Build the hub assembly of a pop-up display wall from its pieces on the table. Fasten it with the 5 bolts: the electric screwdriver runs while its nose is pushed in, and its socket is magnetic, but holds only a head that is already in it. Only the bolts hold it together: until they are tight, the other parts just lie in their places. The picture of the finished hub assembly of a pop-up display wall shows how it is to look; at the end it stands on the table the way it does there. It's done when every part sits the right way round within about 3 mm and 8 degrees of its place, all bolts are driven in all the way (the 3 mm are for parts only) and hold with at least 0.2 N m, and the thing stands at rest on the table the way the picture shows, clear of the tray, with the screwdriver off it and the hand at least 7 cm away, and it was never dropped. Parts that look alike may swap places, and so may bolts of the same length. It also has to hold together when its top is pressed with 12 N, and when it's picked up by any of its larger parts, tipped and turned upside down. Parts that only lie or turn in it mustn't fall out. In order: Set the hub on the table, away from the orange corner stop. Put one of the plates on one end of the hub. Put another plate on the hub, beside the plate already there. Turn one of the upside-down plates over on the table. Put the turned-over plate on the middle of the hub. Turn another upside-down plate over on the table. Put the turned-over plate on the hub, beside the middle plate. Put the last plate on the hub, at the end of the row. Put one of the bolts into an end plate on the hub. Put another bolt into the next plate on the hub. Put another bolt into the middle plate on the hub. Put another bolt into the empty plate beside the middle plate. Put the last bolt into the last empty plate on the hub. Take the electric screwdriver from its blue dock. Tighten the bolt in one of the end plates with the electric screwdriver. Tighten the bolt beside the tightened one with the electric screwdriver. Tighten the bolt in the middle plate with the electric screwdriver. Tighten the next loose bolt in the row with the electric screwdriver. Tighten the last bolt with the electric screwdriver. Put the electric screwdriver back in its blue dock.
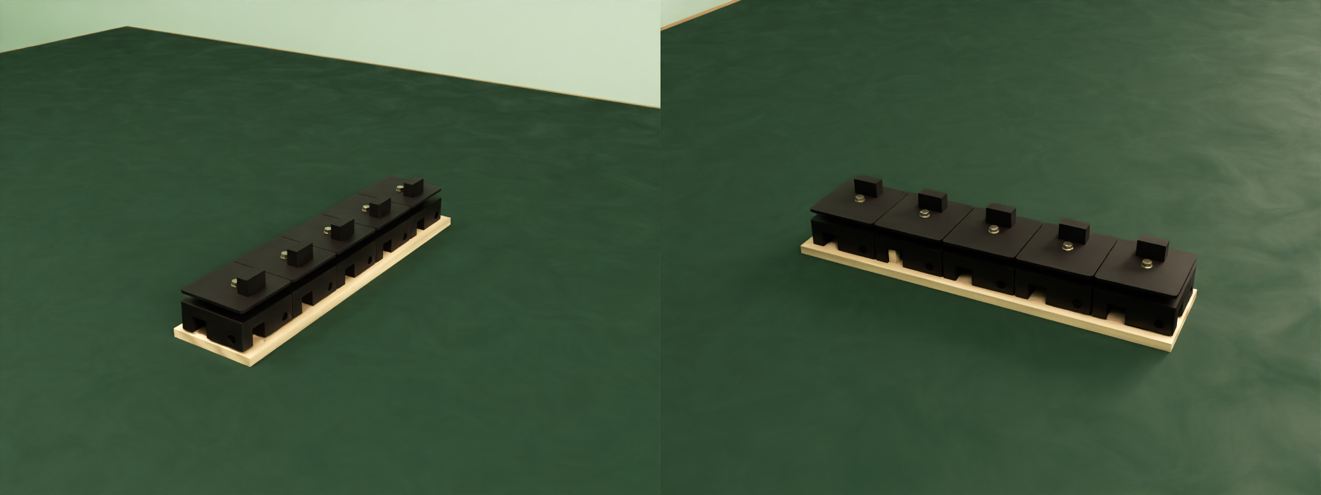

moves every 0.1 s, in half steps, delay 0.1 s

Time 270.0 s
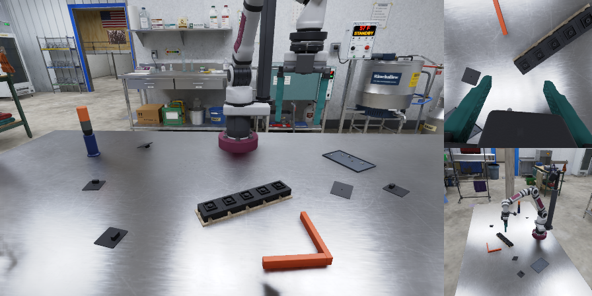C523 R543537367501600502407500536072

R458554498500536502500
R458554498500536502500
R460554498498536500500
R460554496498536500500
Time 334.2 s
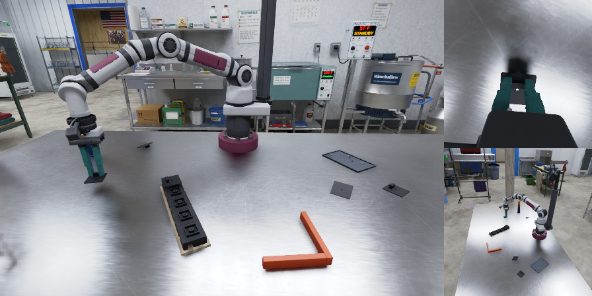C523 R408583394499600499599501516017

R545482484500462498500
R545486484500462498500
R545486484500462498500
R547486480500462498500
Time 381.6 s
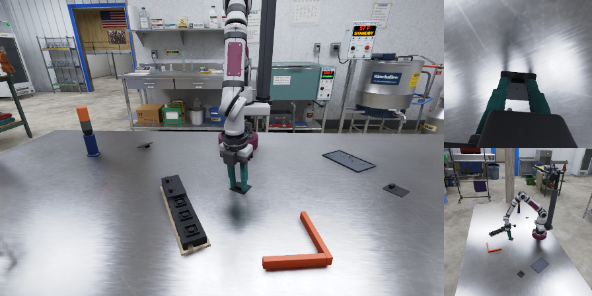C523 R513590384510598515418499557027

R500500500500500500496
R500500500500500500496
R500500500500500500496
R500500500500500500496
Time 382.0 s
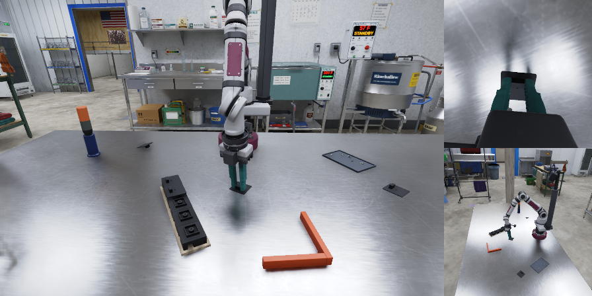C523 R513590384510598515418499557019

hold
R500500500500500500496
R500500500500500500505
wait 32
R500498500
R498486498
R493472495500502500500
R472460484500510500500
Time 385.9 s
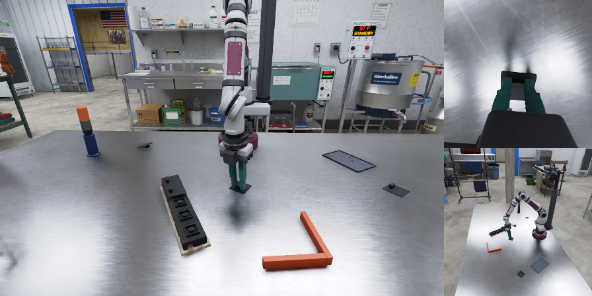C523 R513589384510598515418499557017

R450452471500520500500
R433456458500528500500
R422464451502532500500
R415474446502534502500
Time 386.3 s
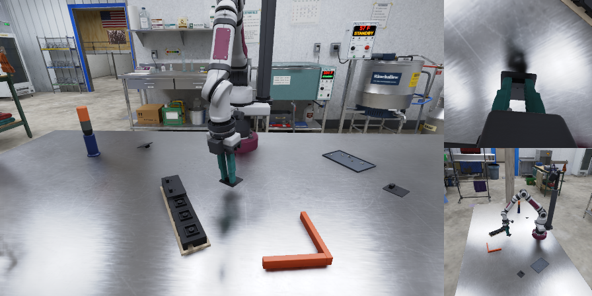C523 R503580378512598513426500567017

R411478443500534502500
R409484443498534502500
R411488443498534502500
R422498449500532502500
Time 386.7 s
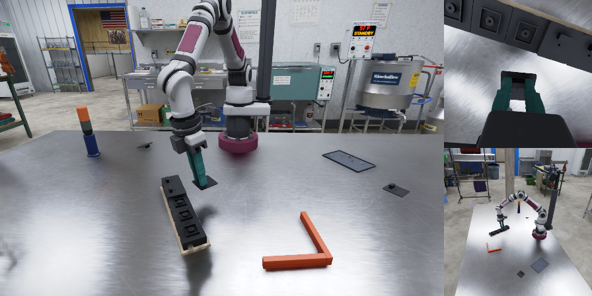C523 R482574366516598511448499586017

R439508459500526502500
R465520477498514502500
R487528492
R498522498
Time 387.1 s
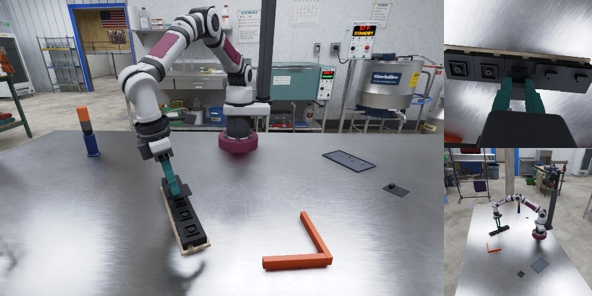C523 R472576359517598508462499592017

R502512500
hold
hold
hold
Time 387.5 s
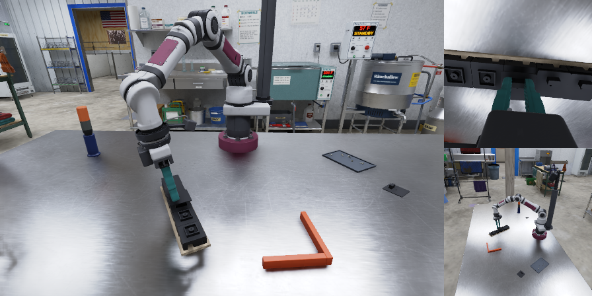C523 R472579359517598508462499592017

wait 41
R500504500
R500512500
R500514500
R500510500
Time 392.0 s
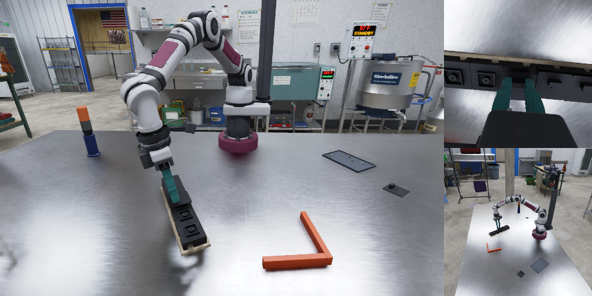C523 R472581359517598508462499592017

R500508502
R500506502
R500504502
hold
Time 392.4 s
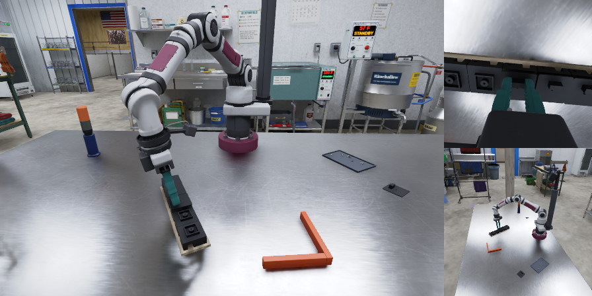C523 R472582359517598508462499592017

R500502500
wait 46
R500502502500502500514
R500502502500502500509
R500502500
hold
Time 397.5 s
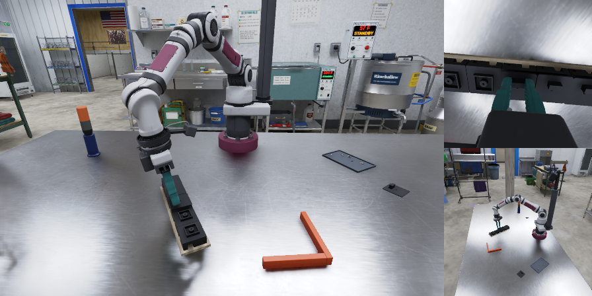C523 R472582360517598508462499593024

hold
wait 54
R500498500
R499486504500500502500
R497470510500502502538
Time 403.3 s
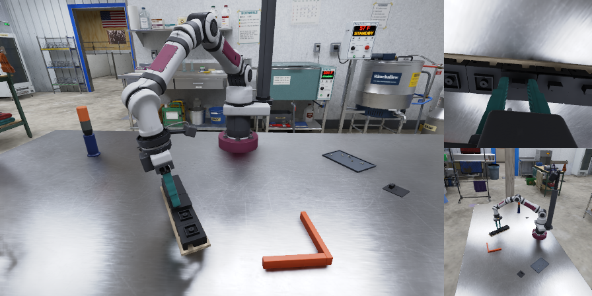C523 R471581360516598507462499593026

R483462536501508506500
R467464566502514512500
R456470585502518516500
R451476594501520518500
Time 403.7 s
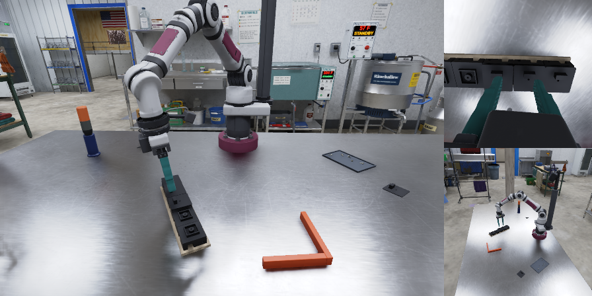C523 R466574372509599506471497596058

R450480600501522520500
R452482600503524521500
R454484601503524521500
R453486603503522521500
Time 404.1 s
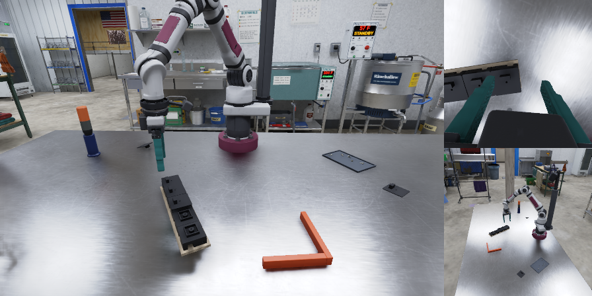C523 R456570393495600505488494599064

R451490604503522521500
R450492602503524521500
R449496604503524521500
R451498608503524521500
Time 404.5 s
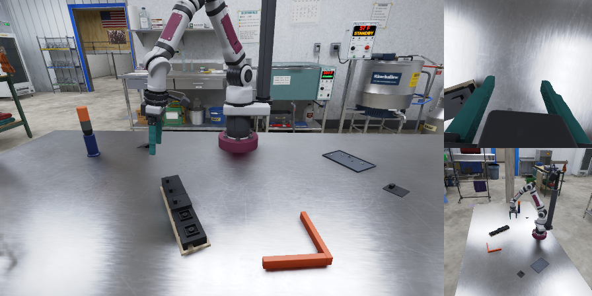C523 R446568415482598507506494600064

R449502608503524521500
R449504604503524521500
R451506604505524523500
R451506604505522523500
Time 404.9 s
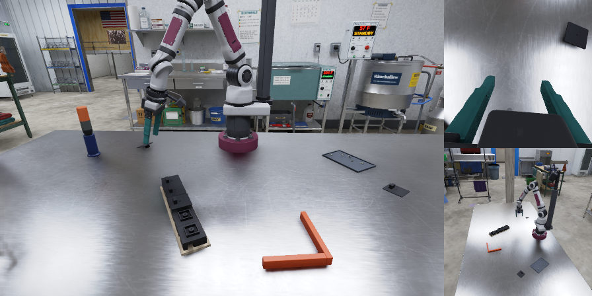C523 R436569438470595512524495597064

R451510604503522521500
R453514605503524521500
R459522591503522519500
R464530574502518516500
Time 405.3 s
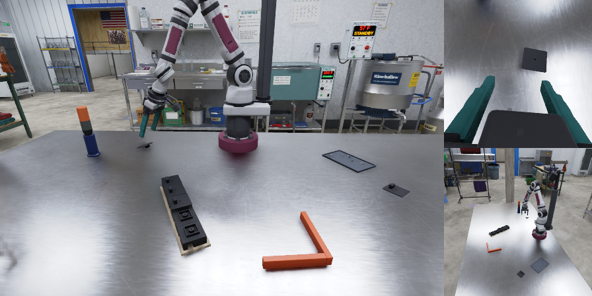C523 R428572457460590518537498593064

R475532547502510512500
R489532521501504506500
R495522505
hold
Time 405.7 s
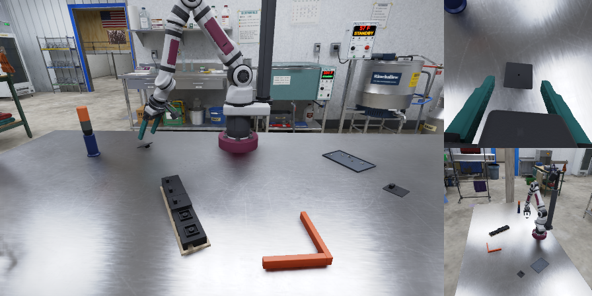C523 R424578465456587520543501590064

hold
hold
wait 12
R502502500
R506512501503500505500
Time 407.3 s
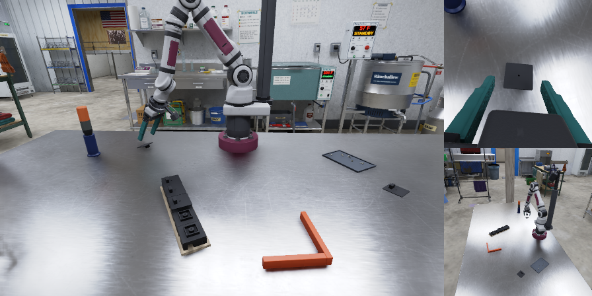C523 R424579465455587520543501590064

R510522499505500509500
R512530498505500509500
R508534497503500508500
R502532498501498506500
